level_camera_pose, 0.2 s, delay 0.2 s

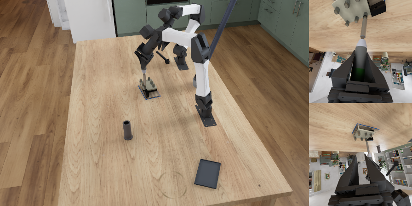R 10 865 1722, -43 68 -60, 81 1 -59, 22. L -93 868 1517, -58 79 18, -30 -1 -95, 32. Camera 1064, -2 60 80, 100 4 0
R503716681457568440581501441022 L477717629442579518470499405032

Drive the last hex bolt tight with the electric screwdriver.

L477718629442579518470500405027
